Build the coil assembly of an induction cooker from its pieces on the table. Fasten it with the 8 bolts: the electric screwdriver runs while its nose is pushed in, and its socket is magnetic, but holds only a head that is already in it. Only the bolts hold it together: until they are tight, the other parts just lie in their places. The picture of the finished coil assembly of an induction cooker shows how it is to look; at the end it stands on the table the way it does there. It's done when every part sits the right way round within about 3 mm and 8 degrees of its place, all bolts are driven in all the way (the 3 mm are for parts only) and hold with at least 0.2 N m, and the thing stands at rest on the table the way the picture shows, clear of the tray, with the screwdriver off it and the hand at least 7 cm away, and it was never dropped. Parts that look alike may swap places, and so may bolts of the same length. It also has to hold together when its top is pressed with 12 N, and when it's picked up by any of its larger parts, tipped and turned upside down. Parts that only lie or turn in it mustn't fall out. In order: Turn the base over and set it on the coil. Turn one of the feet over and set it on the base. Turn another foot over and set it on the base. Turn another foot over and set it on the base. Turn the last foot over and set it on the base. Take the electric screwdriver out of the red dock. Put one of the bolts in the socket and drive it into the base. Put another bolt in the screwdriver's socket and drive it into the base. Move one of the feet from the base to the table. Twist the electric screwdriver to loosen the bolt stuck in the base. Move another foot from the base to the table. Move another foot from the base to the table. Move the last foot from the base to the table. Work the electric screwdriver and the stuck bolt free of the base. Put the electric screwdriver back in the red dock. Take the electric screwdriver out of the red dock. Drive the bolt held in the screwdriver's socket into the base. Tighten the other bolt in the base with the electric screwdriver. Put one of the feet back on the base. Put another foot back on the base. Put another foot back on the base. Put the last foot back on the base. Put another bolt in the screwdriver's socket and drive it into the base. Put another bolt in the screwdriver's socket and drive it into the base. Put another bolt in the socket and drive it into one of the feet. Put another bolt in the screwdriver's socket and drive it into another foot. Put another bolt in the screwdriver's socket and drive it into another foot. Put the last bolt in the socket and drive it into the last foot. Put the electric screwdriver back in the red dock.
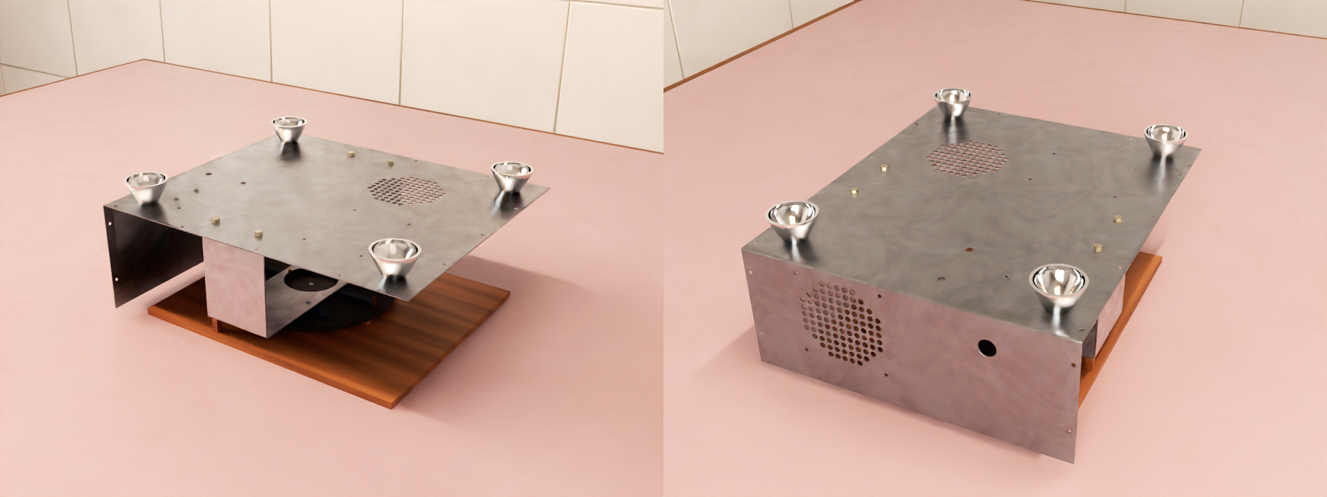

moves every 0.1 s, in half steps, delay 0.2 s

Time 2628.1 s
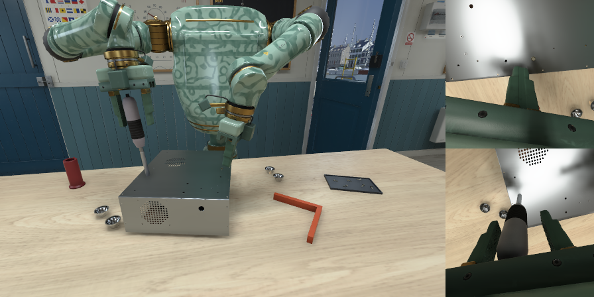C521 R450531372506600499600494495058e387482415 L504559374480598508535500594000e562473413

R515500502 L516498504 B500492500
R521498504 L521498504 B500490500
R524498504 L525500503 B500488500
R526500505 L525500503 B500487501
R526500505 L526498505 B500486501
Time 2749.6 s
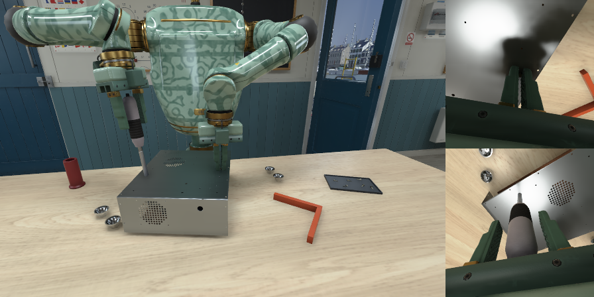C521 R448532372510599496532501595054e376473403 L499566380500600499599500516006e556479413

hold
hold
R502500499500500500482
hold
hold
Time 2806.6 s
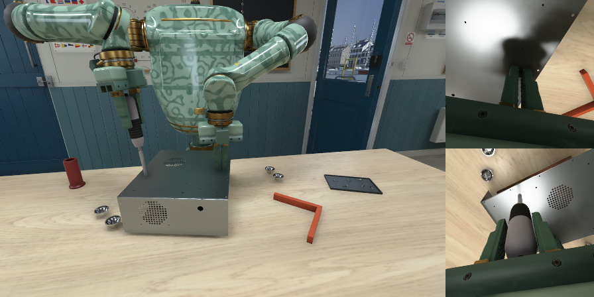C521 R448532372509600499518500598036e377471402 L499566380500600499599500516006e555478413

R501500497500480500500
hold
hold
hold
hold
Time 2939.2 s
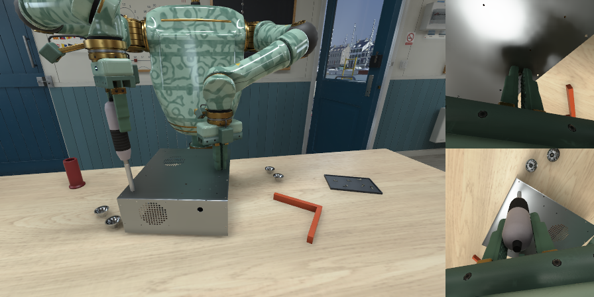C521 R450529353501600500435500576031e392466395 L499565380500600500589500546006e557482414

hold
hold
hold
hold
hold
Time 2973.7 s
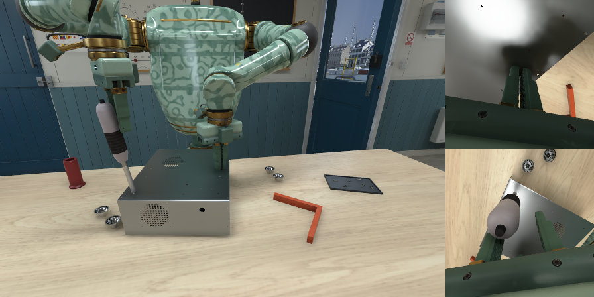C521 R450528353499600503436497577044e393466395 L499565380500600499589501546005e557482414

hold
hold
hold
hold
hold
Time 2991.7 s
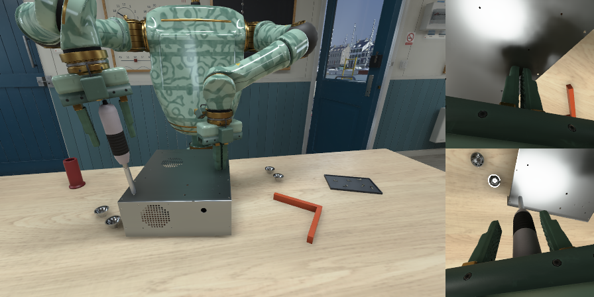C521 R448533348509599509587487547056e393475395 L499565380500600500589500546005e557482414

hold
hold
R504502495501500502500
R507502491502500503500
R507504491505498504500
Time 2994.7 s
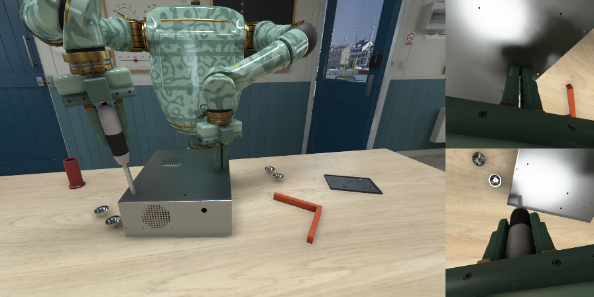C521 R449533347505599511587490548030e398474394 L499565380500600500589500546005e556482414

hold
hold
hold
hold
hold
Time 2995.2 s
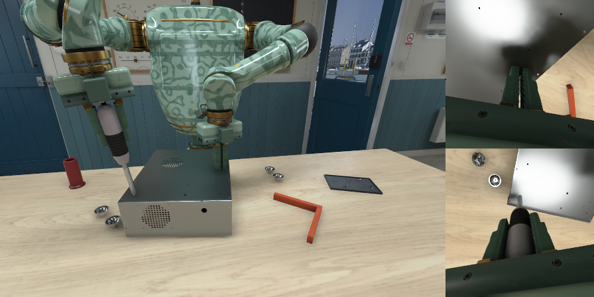C521 R449533347506599512587490547031e398474394 L499565380500600500589500546005e556482414

hold
hold
hold
hold
hold
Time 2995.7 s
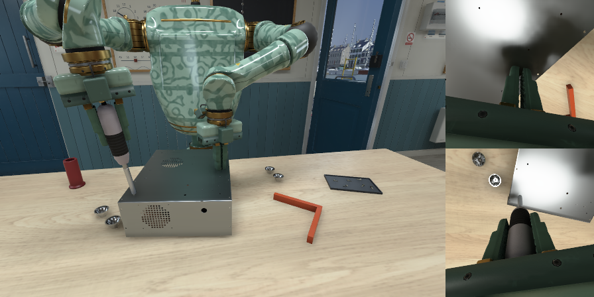C521 R449533347505599511587490547031e398474394 L499565380500600500589500546005e556482414

hold
hold
hold
hold
hold
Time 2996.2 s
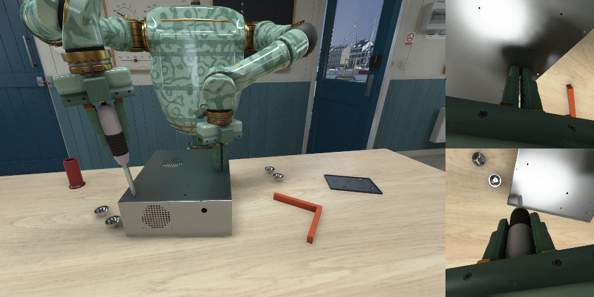C521 R449533346506599512587489547031e398474394 L499565380500600500589500546005e557482414

hold
hold
hold
hold
R499504498
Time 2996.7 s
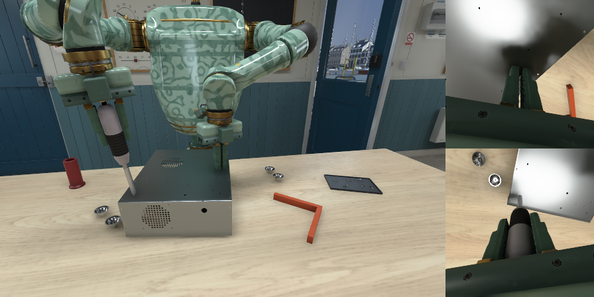C521 R449533347506599512587489547030e398474394 L499565380500600500589500546005e556482414

hold
hold
hold
R502506499
R502504499
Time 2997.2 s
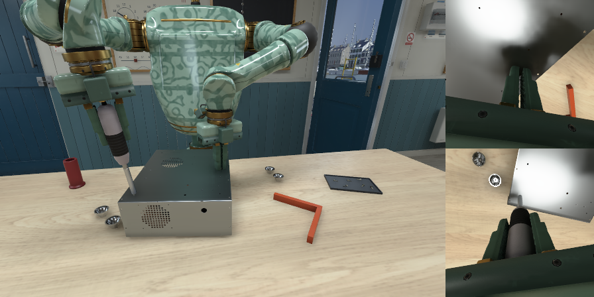C521 R449533347506599512587490547031e398474394 L499565380500600500589500546005e556482414

R502502499501500502500
hold
R495502499500500496490
R487500501500502488470
R483494503499502487500
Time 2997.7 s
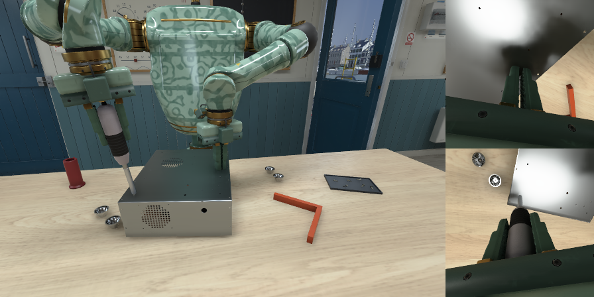C521 R449533347506599512588489547030e397474394 L499565380500600500589500546005e556482414

R484492505496502486500
R490490503496500489500
R495494499
R497494495
hold
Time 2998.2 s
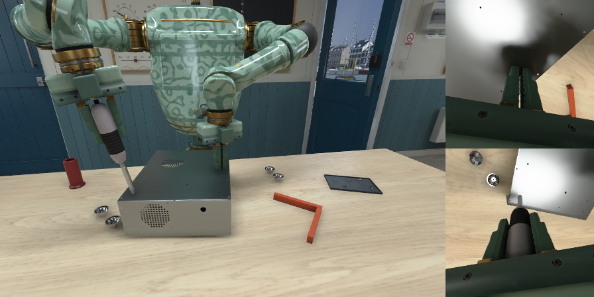C521 R446533348514599509587484547031e389476397 L499565380499600499589501546005e557482414

R499494494
hold
hold
hold
Re494488501
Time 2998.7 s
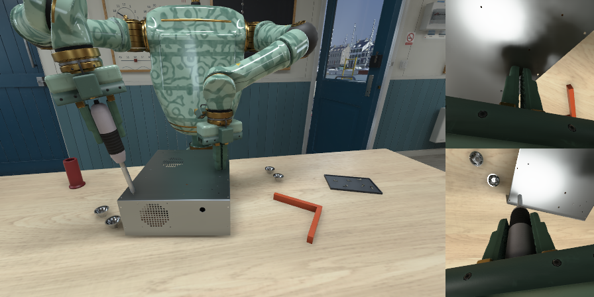C521 R446533348514599509587484547031e389476397 L499565380500600500589501546005e556482414

hold
hold
hold
R497498495502502492500
R496498493503502489500
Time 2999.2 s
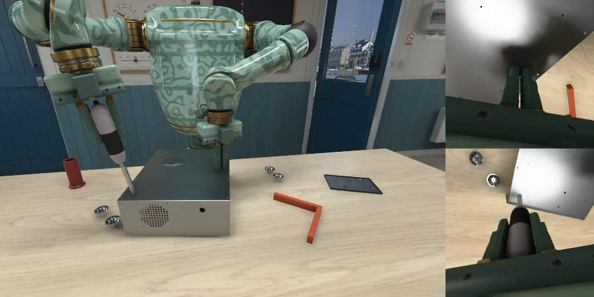C521 R446533348514599509587484547031e389474396 L499565380500600500589500546005e556482414

R496498493
R496498493504500491500
R494498494503500489500
R494500494503502489500
R492500495504502488500
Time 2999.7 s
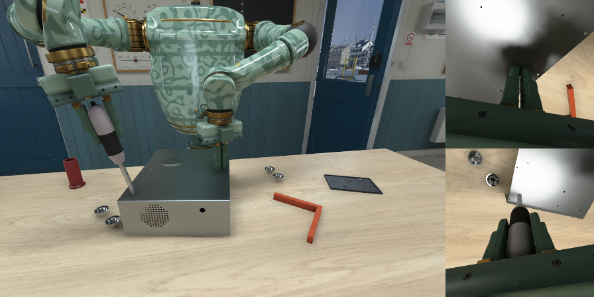C521 R445532348516598510586481547031e388475397 L499565380499600500589501546005e556482414

R495500496
R501498497
hold
R504500502
hold
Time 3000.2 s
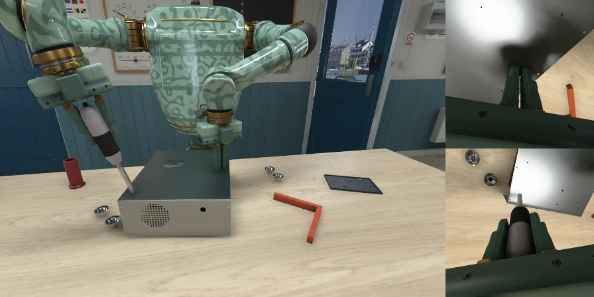C521 R443532346523597512585474546031e387475397 L499565380500600500589500546005e556482414

hold
R504498500
hold
hold
R504500502
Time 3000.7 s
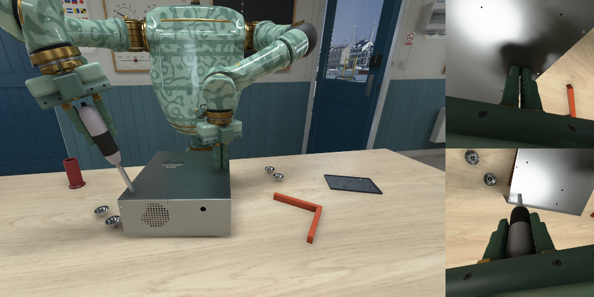C521 R443532346523597511585475546030e387475398 L499565380500600500589500546005e557482414

hold
hold
hold
hold
hold
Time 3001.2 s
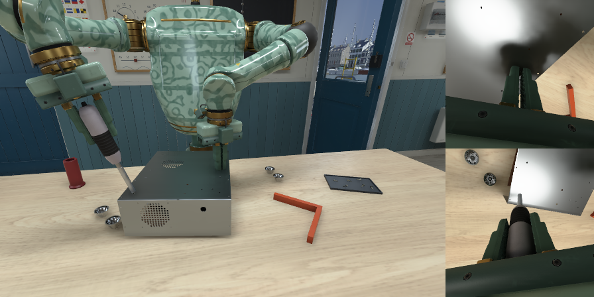C521 R443532346523597512585474546031e387475397 L499565380500600500589500546005e557482414

hold
hold
R504502500
R505500501
R505500501
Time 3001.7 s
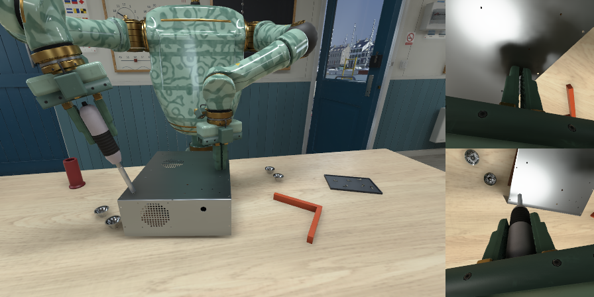C521 R443532346523597512585474546031e387475397 L499565380500600500589500546005e557482414

hold
hold
hold
hold
hold
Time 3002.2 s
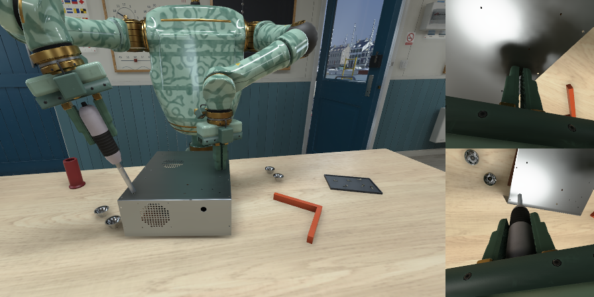C521 R443532347522597511585475546031e387475397 L499565380500600500589500546005e557482414

hold
hold
R504502502503500501500
hold
hold
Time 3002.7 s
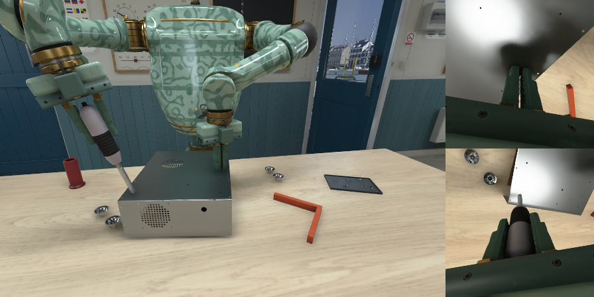C521 R444532346522597510585476546031e387475398 L499565380500600500589500546005e556482414

hold
R505502501
hold
hold
hold
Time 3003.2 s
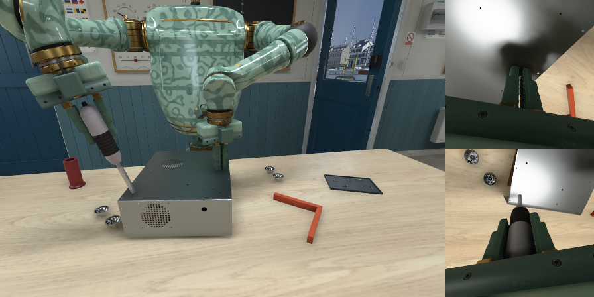C521 R443532346522597511585475546031e386475398 L499565380500600499589500546005e557482414

hold
hold
R505502501
hold
hold
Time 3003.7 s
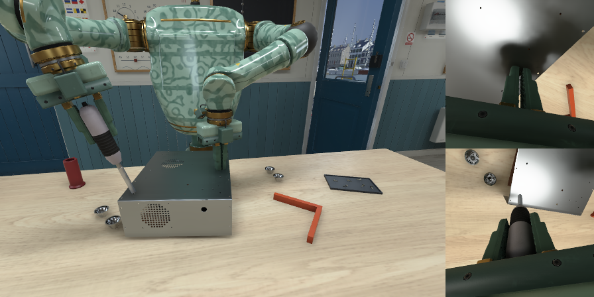C521 R443532346523597511585474546031e387475398 L499565380500600499589500546005e557482414

hold
hold
hold
hold
hold
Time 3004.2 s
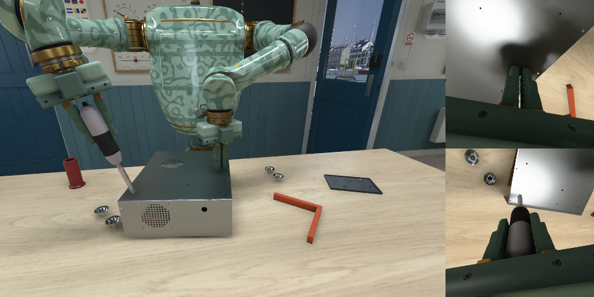C521 R443532346523597511585474546031e387475398 L499565380500600499589500546005e557482414

hold
hold
hold
hold
hold
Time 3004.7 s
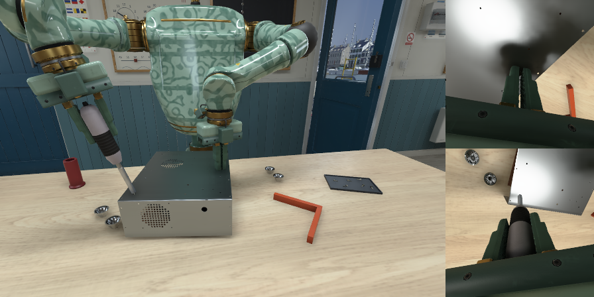C521 R443532346523597511585475546031e387475397 L499565380500600499589500546005e557482414

hold
hold
hold
hold
hold
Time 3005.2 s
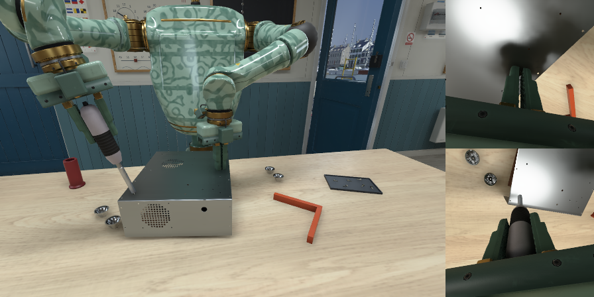C521 R443532346523597512585474546030e387475398 L499565380500600500589500546005e557482414

hold
hold
hold
hold
hold
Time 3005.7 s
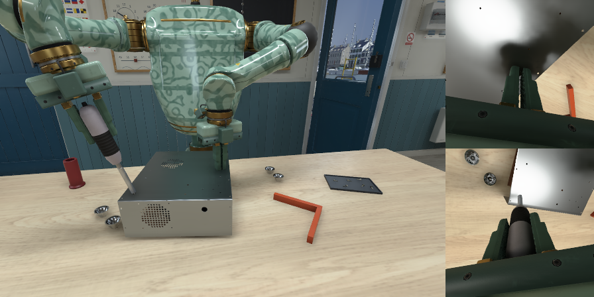C521 R443531347522597511585476546031e387475397 L499565380500600500589500546005e557482414

hold
hold
hold
hold
hold
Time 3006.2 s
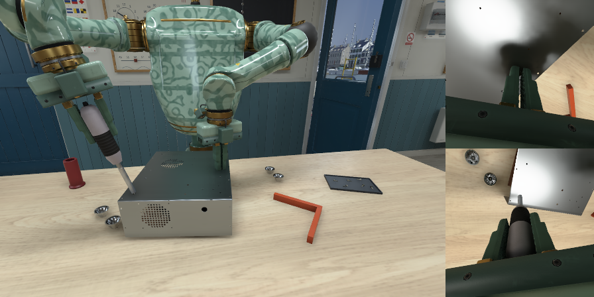C521 R443531347522597511585475546031e387475397 L499565380500600499589500546005e557482414

hold
hold
hold
R503504501
hold
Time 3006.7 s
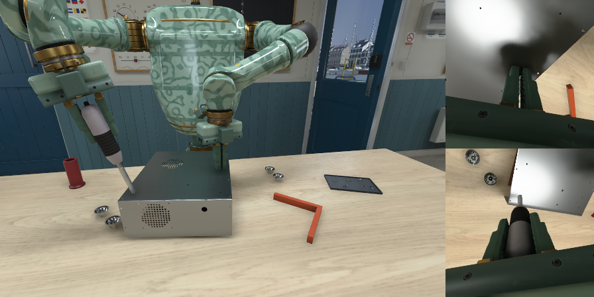C521 R443532346523597511585474546031e387475397 L499565380500600500589500546005e557482414

hold
hold
R505506501
R505502501
hold
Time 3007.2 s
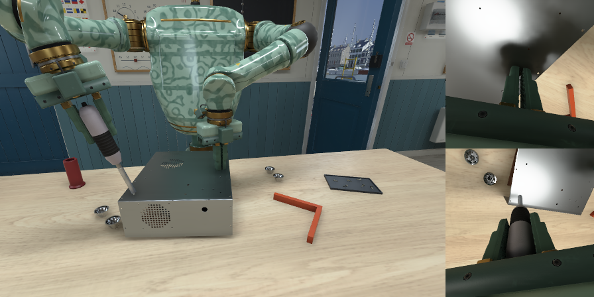C521 R443532346522597511585475546031e387475397 L499565380500600499589500546005e556482414

hold
hold
hold
R503504501
hold
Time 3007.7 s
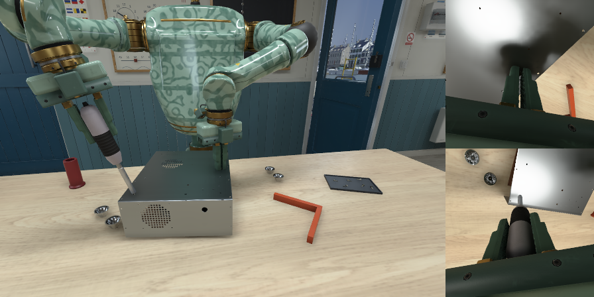C521 R443531346523597511585475546031e387475398 L499565380500600499589500546005e557482414

hold
hold
hold
hold
hold
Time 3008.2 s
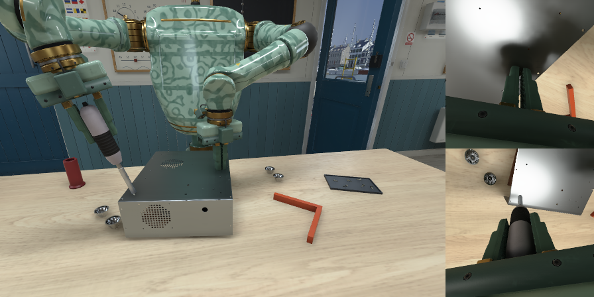C521 R443532346523597511585474546031e386475398 L499565380500600500589500546005e557482414

hold
hold
hold
hold
hold
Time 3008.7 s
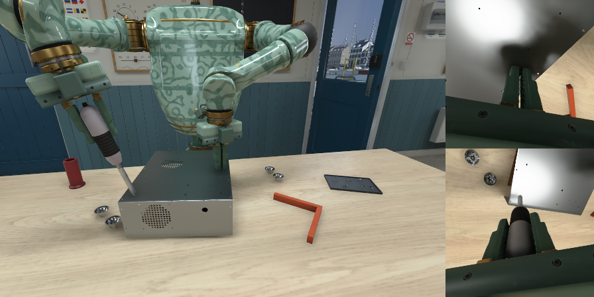C521 R443531346523597511585475546031e387475398 L499565380500600500589500546005e557482414

hold
hold
hold
hold
hold
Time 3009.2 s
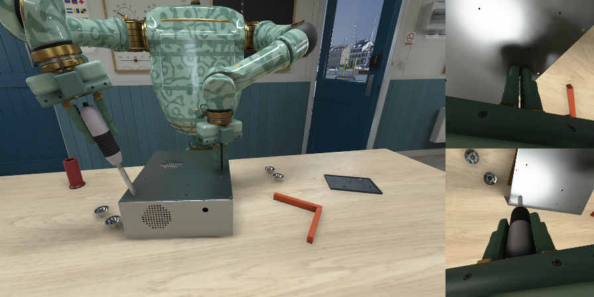C521 R443532346523597511585474546031e387475398 L499565380500600499589500546005e557482414

hold
hold
hold
hold
hold
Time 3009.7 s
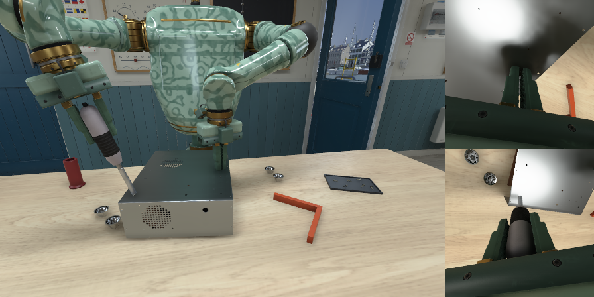C521 R443532347522597511585475546031e387475397 L499565380500600500589500546005e557482414

hold
hold
hold
hold
R505504501
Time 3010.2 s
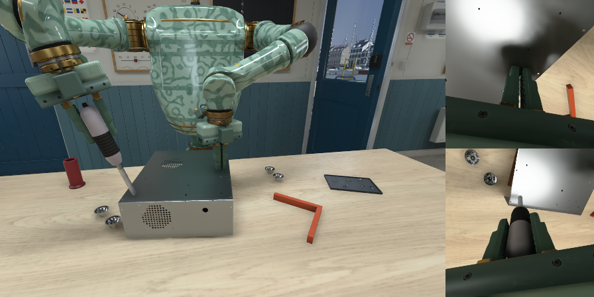C521 R443532346523597511585474546031e387475397 L499565380500600500589500546005e557482414

R503504501
hold
hold
hold
hold
